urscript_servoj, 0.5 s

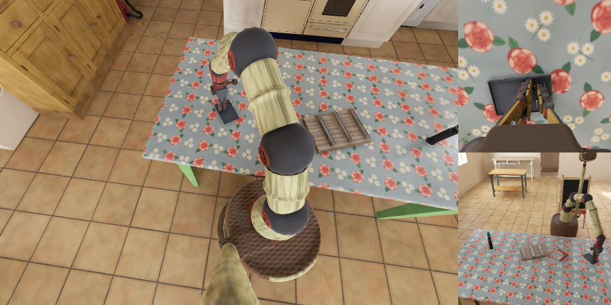R joints -1 32 31 75 0 42 -92, 680 6 782, 1 0 -100, 100 4 1, 11. Torso joints 155. Base. Camera 36 173 1622, 38 -13 -92, -31 -95 0
servoj([-0.0096, 0.5551, 0.5421, 1.3047, -0.0028, 0.7378, -1.5997])
rq_move(234)
set_torso([0.155])
set_base([0.000, 0.000, 0.0000])

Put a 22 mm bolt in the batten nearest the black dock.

servoj([-0.0082, 0.5575, 0.5415, 1.3026, 0.0021, 0.7384, -1.5996])
rq_move(255)
set_base([0.000, 0.000, 0.0001])
